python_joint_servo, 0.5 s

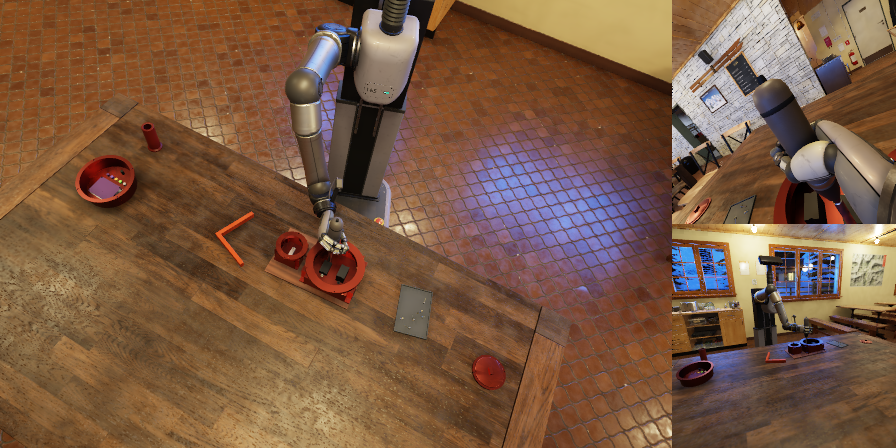R joints 109 9 13 100 -25 69 75, 598 -28 164, 51 85 -14, 86 -51 1, 0, tips 14 43 99, 20 46 104, 3 44 102, -10 46 102. Torso joints 772. Base. Camera 1151 -87 1168, -52 2 -85, -13 99 10
arm.servo_j([1.904, 0.156, 0.224, 1.742, -0.436, 1.200, 1.307])
arm.gripper.move(0.000)
arm.move_thumb(0.014, 0.043, 0.099)
arm.move_index(0.020, 0.046, 0.104)
arm.move_middle(0.003, 0.044, 0.102)
arm.move_ring(-0.010, 0.046, 0.102)
torso.move(0.772)
base.move(0.000, 0.000, 0.000)

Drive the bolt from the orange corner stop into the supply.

arm.servo_j([1.893, 0.154, 0.225, 1.733, -0.437, 1.204, 1.306])
arm.move_thumb(0.018, 0.060, 0.090)
arm.move_index(0.016, 0.029, 0.095)
arm.move_middle(0.004, 0.042, 0.101)
arm.move_ring(-0.010, 0.041, 0.100)
